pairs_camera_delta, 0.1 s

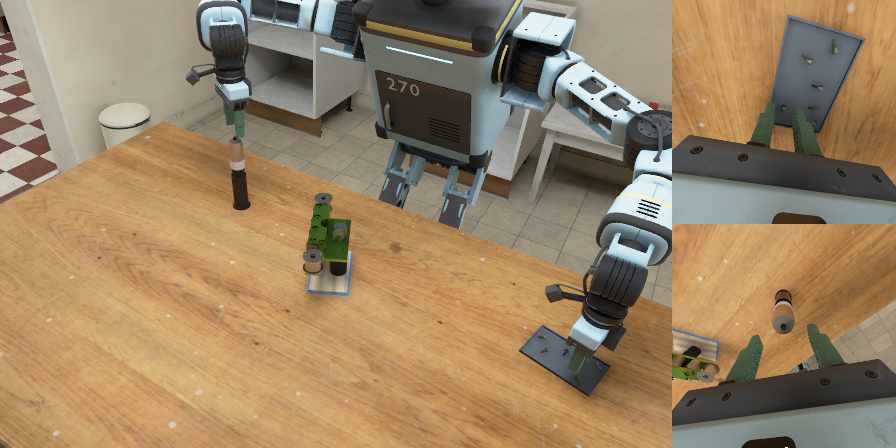R -247 -240 1315, -3 79 62, -48 -55 68, 59. L 457 256 1012, -3 79 62, 71 -42 57, 24. Base. Camera 861, 3 -79 -61

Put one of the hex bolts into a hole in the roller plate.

R: position x=+0 y=+0 z=+0 | L: position x=+0 y=+4 z=+3 rotation rx=-0.2 ry=+5.9 rz=+4.6
